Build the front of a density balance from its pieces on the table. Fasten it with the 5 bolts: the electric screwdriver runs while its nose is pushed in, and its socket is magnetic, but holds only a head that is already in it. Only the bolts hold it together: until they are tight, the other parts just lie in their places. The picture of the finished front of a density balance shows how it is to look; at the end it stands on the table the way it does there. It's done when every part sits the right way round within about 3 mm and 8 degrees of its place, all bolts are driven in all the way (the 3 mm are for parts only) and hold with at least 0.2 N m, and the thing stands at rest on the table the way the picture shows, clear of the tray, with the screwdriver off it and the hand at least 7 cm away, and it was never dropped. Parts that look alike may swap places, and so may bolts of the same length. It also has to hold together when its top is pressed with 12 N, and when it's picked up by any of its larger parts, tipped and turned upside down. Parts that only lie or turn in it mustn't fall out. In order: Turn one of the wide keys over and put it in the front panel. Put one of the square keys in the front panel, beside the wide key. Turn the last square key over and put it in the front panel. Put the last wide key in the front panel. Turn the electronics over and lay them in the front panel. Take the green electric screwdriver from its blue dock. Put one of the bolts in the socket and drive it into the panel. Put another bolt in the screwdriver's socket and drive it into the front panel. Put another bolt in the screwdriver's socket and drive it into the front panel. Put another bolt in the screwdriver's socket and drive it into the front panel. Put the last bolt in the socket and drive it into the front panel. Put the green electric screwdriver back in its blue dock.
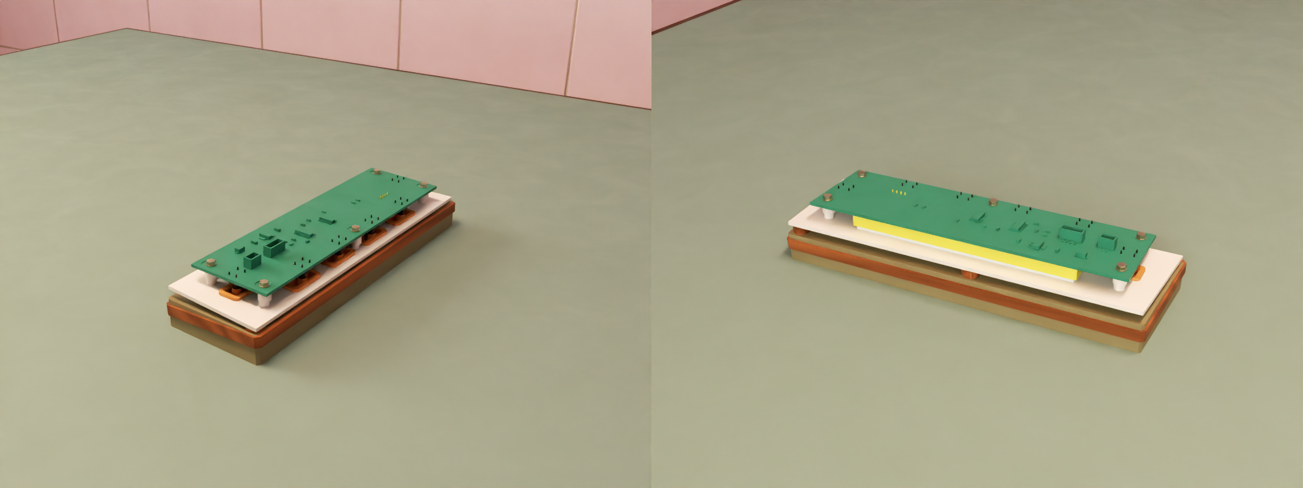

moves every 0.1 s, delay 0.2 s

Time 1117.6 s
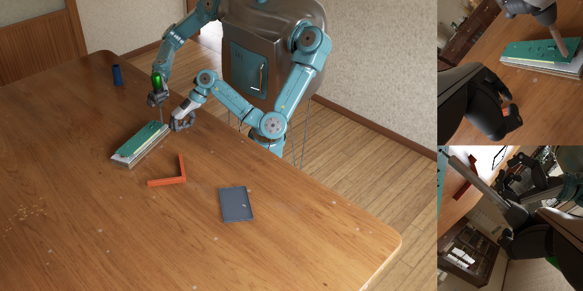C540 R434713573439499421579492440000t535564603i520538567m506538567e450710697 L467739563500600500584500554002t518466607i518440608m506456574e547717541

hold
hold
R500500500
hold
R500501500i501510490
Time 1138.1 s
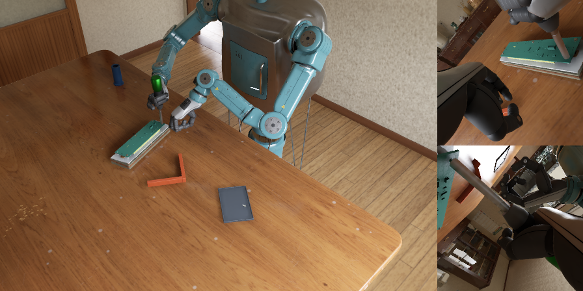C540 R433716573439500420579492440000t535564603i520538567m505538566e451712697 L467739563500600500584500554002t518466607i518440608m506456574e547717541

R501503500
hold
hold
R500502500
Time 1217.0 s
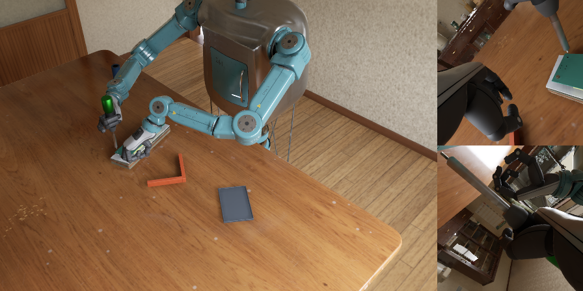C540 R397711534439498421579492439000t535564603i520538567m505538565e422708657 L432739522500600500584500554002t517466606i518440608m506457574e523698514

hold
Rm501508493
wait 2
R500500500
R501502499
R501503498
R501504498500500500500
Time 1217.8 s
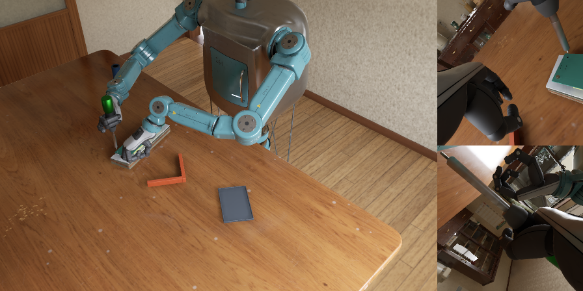C540 R397712534439498421579492439000t535564603i520538567m506538566e422708657 L432739522500600500584500554002t517466606i518440608m506457574e523698514

R501503499
R502502499m500508492
R501501499
hold
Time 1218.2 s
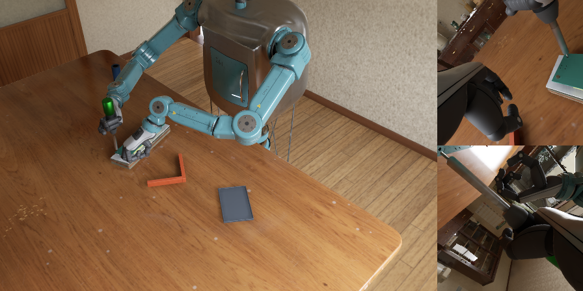C540 R398713533439498421579492439000t535564603i520538567m506538566e423710656 L432739522500600500584500554002t517466606i518440608m506457574e523699514

hold
hold
hold
hold
hold
hold
hold
hold
hold
hold
hold
Rm500508492
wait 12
Ri501509491
hold
hold
hold
hold
Ri501509490
hold
hold
hold
hold
hold
hold
hold
hold
R501500501
R501501501
hold
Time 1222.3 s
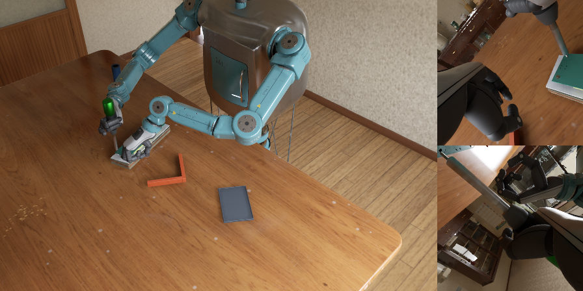C540 R398714533439498421579492439000t535564603i520538567m505538566e423710655 L432739522500600500584500554002t517466606i518440608m506457574e523698514

R500501500
R500501500i502509490
hold
R500500500
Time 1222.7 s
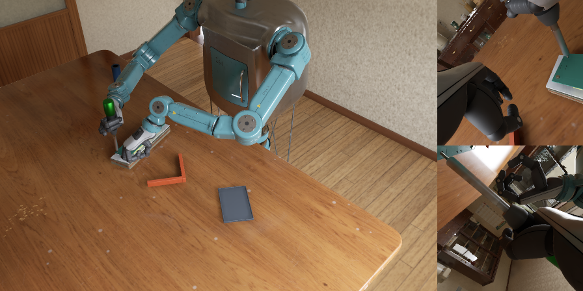C540 R398714533439498421579492439000t535564603i520538567m505538566e424711656 L432739522500600500584500554002t517466606i518440608m506457574e523698514

R500501500
hold
hold
R500500500
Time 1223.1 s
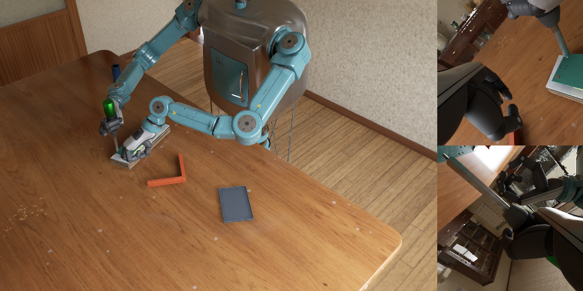C540 R398715533439498421579492439000t535564603i520538567m505538566e424711656 L432739522500600500584500554002t517466606i518440608m506457574e523698514

R500501500
hold
hold
hold
hold
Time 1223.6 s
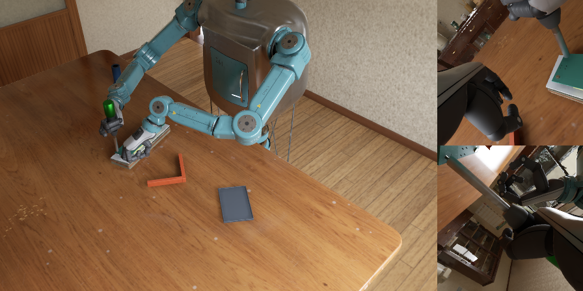C540 R398715533439498421579492439000t535564603i520538567m505538566e424711655 L432739522500600500584500554002t517466606i518440608m506457574e523698514

hold
hold
hold
Ri501509489
hold
hold
hold
hold
hold
hold
hold
hold
hold
Ri501509490
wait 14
Ri502509490
hold
hold
hold
hold
hold
hold
R500501500
R500503500i501509490
R500504500
hold
R500504500
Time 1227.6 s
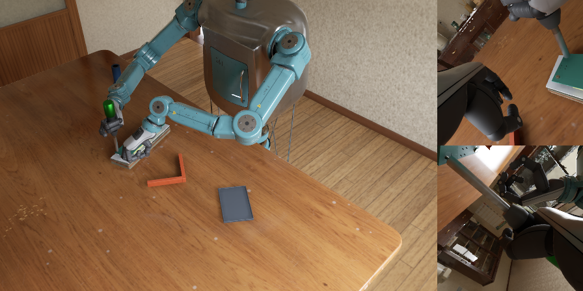C540 R398715533439498421579492439000t535564603i520538567m505538566e424712655 L432739522500600500584500554002t517466606i518440608m506457574e523698514

R500504501m501508492
R500504501
hold
R501505500
hold
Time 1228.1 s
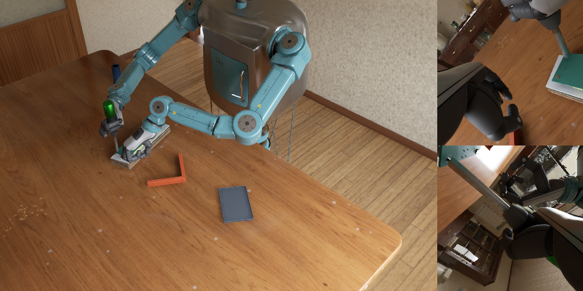C540 R398716533439499421579492439000t535564603i520538567m506538566e424712655 L432739522500600500584500554002t517466606i518440608m506457574e523699514

hold
Rm500508492
R500504501
hold
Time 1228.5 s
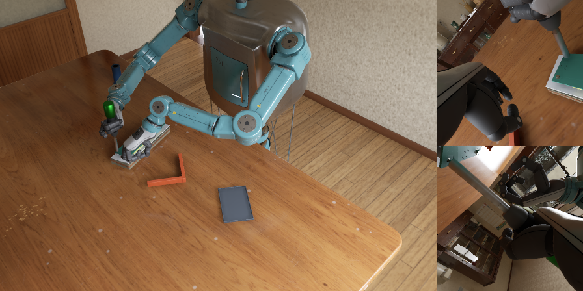C540 R398716533439499421579492439000t535564603i520538567m506538566e425712655 L432739522500600500584500554002t517466606i518440608m506457574e523699514

hold
R500505500
hold
hold
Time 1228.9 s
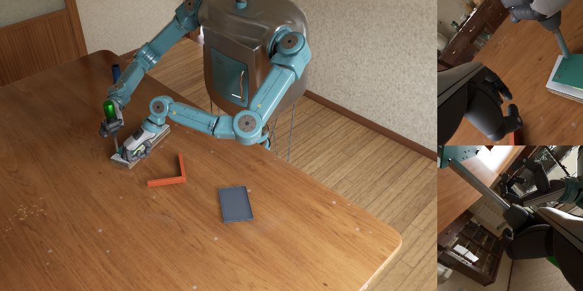C540 R398716533439499421579492439000t535564603i520538567m505538566e425712655 L432739522500600500584500554002t517466606i518440608m506457574e523699514

hold
hold
R501504501
R501505501
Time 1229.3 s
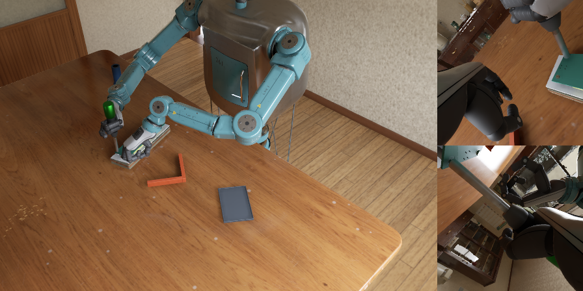C540 R398717533439499421579491439000t535564603i520538567m505538566e425712655 L432739522500600500584500554002t517466606i518440608m506457574e523699514

hold
hold
hold
hold
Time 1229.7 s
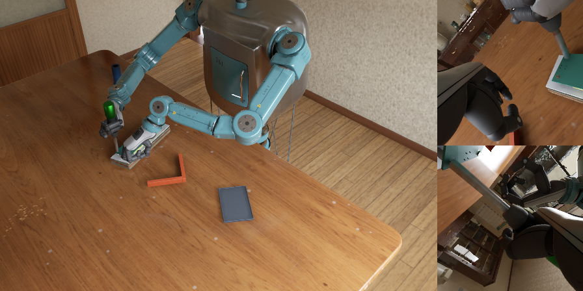C540 R398717533439499421579492439000t535564603i520538567m505538566e425712655 L432739522500600500584500554002t517466606i518440608m506457574e523698514

hold
R500505501
hold
hold
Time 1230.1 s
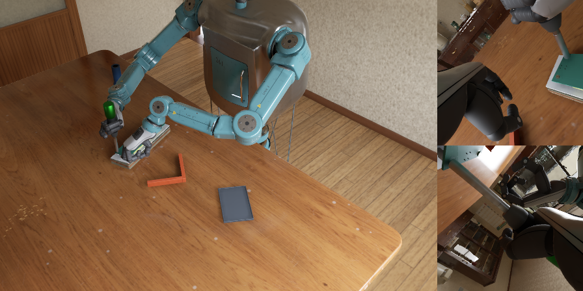C540 R398717533439499421579492439000t535564603i520538567m505538566e425712655 L432739522500600500584500554002t517466606i518440608m506457574e523699514

hold
hold
R501505500
hold
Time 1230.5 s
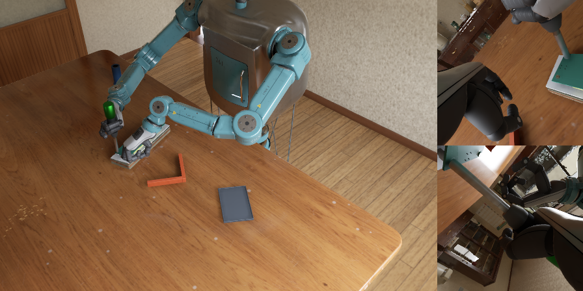C540 R398717533439499421579491439000t535564603i520538567m505538566e425712655 L432739522500600500584500554002t517466606i518440608m506457574e523698514

hold
hold
hold
hold
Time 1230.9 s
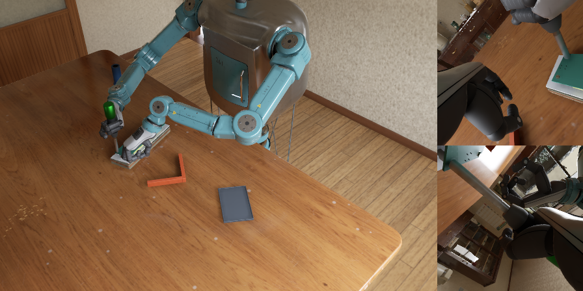C540 R398717533439499421579492439000t535564603i520538567m505538566e425712655 L432739522500600500584500554002t517466606i518440608m506457574e523698514

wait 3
R500504501
R500503501
R500502501500500500500
R498502501500500498500
R495503501499500496500i502509489
R493504501499500494500
R491504501499500492500
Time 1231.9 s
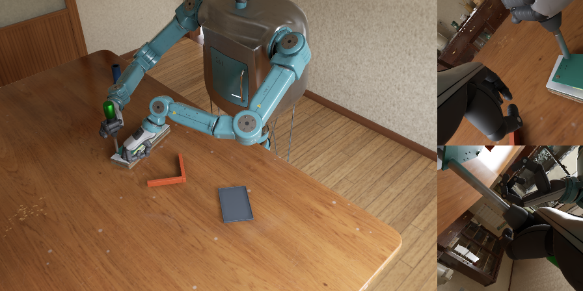C540 R398717533439500421579491439000t535564603i520538567m505538566e424712655 L432739522500600500584500554002t517466606i518440608m506457574e523699514

R490504502499500491500
R490504502499500490500
R490504502499500491500
R491503501499500491500
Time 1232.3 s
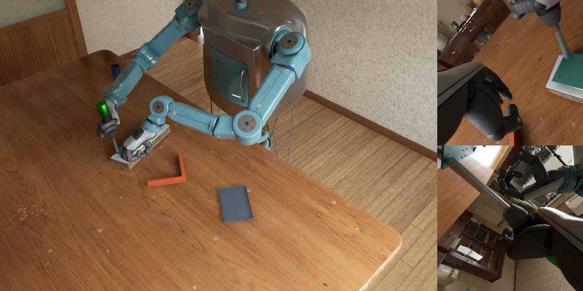C540 R394718533439506421577481440000t535564603i520538567m505538566e424711654 L432739522500600500584500554002t517466606i518440608m506457574e523698514

R492502501499500492500
R493502501499500493500
R494501501499500494500
R495500501500500495500
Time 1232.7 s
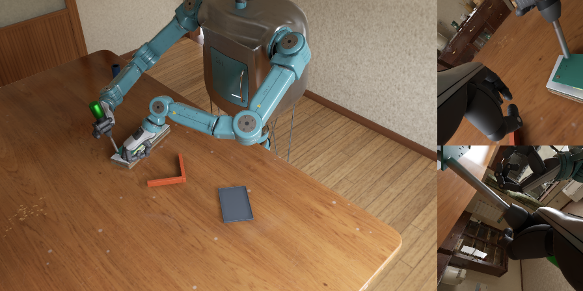C540 R390720534441513421574470440000t535564603i520538567m505538566e424711653 L432739522500600500584500554002t517466606i518440608m506457574e523699514

R498500500500500497500i501509490
hold
hold
hold
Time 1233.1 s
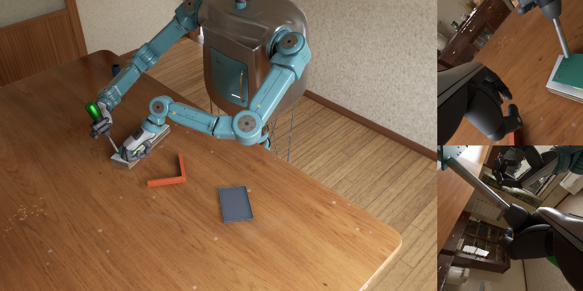C540 R388721534441515420572465440000t535564603i520538567m506538565e424711653 L432739522500600500584500554002t517466606i518440608m506457574e523698514

hold
hold
hold
hold
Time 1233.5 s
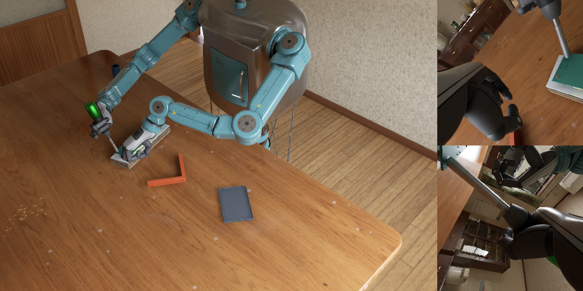C540 R388720534441515420572465440000t535564603i520538567m506538565e424711653 L432739522500600500584500554002t517466606i518440608m506457574e523698514

Rm500508493
hold
hold
R500499500
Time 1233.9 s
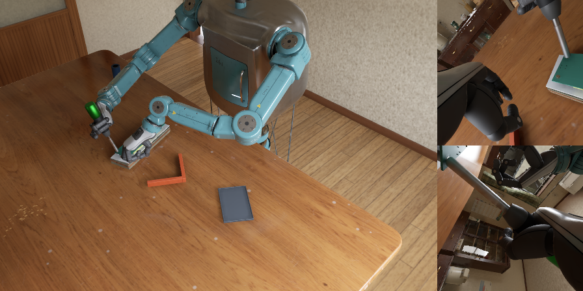C540 R388720534441515420572465440000t535564603i520538567m505538565e424711653 L432739522500600500584500554002t517466606i518440608m506457574e523698514

R500498500
R500497500
R500496500
R500494500
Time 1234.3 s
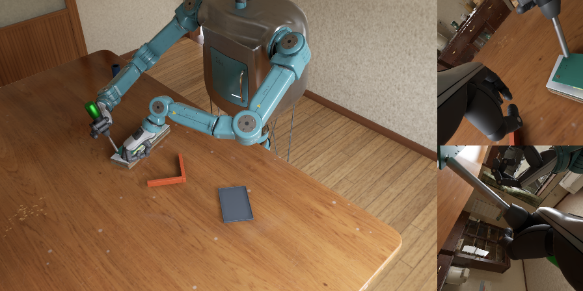C540 R388720534442515420572465440000t535564603i520538567m505538566e424711653 L432739522500600500584500554002t517466606i518440608m506457574e523698514

R500492500
R500489501
R500488501
R501492500
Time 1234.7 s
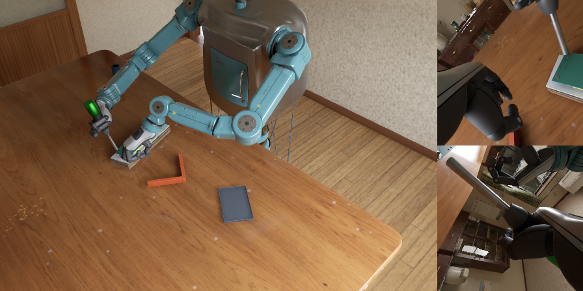C540 R388718534441515420572465440000t535564603i520538567m505538566e423710653 L432739522500600500584500554002t517466606i518440608m506457574e523698514

hold
hold
hold
hold
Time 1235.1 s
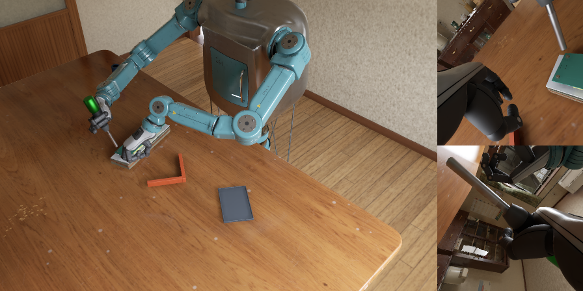C540 R388715534441516420572465440000t535564603i520538567m505538566e421708654 L432739522500600500584500554002t517466606i518440608m506457574e523698514

hold
hold
hold
hold
hold
hold
hold
hold
hold
hold
hold
hold
hold
hold
hold
hold
hold
hold
hold
hold
Rm501508493
hold
hold
hold
hold
hold
hold
Rm500508493
hold
Ri501509491
hold
hold
hold
hold
hold
Rm500508493
hold
Ri502509490
hold
hold
hold
hold
hold
Ri501509490
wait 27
Rm500508492
hold
hold
hold
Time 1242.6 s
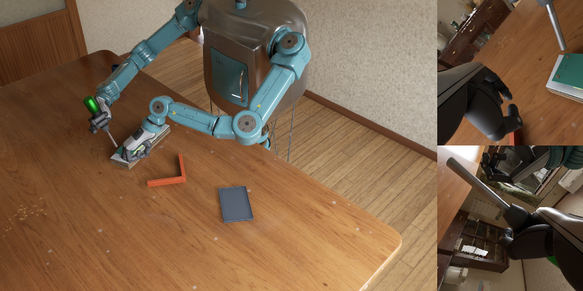C540 R388715534441516420572465440000t535564603i520538567m505538566e421708654 L432739522500600500584500554002t517466606i518440608m506457574e523698514

hold
hold
hold
hold
hold
hold
hold
Rm500508493
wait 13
Rm501508493
hold
Ri501509489
hold
hold
hold
hold
Rm500508493
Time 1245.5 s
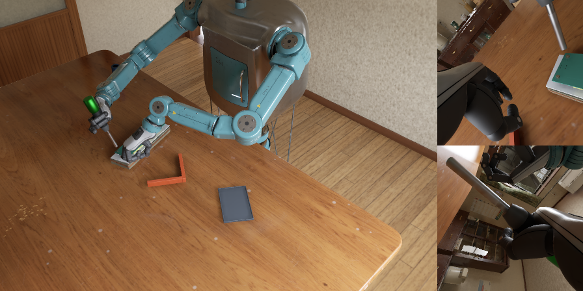C540 R388715534441516420572465440000t535564603i520538567m506538566e421708654 L432739522500600500584500554002t517466606i518440608m506457574e523698514

hold
hold
hold
hold
Ri502509490
hold
hold
hold
Ri501509490
hold
hold
hold
hold
hold
hold
hold
hold
Rm500508493
hold
hold
hold
hold
hold
hold
hold
hold
hold
hold
hold
hold
Ri501509491
hold
hold
hold
hold
hold
hold
hold
Ri502509490
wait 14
R499497502 L503499499
R498489506 L512495495500501500500
R497482512500499501500 L523490489
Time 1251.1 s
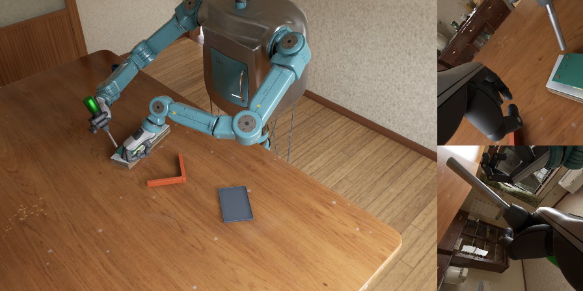C540 R388715534441516420572465440000t535564603i520538567m505538566e421708654 L432739522500600500584500554002t517466606i518440608m506457574e523698514

R495480523500498502500i501509490 L532485483500501500500e530494478
R492483533501497503500 L538483481
R490488541501496504500 L542484480500501500500
R489491545500496505500 L544488481
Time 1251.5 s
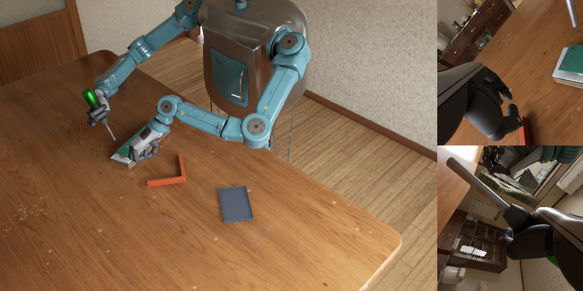C540 R387709539442514420573466441000t535564603i520538567m505538566e419704660 L440736518500600500585500553002t517466606i518440608m506457574e531698508

R490492547500496505500 L545492481500502499500
R490491548500496505500 L545495481
R490491548500496505500 L545495480
R490492548500496505500 L544495481501501500500e549484491
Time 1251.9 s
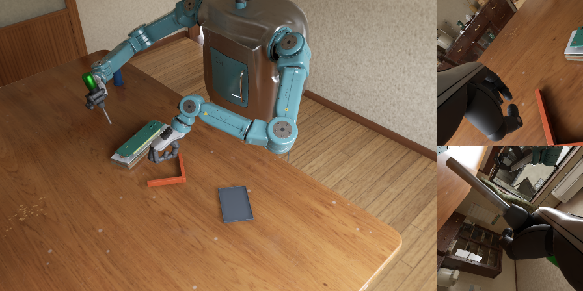C540 R382704558446511417579471445000t535564603i520538567m505538566e418699676 L459730510499600500586501551002t517466606i518440608m506457574e549695501

R490493547500496505500 L545496481501502500500
R489493547500496505500 L545496481
R488492548500496505500 L545497481500501499500
R488492548500496505500 L543497480500501499500
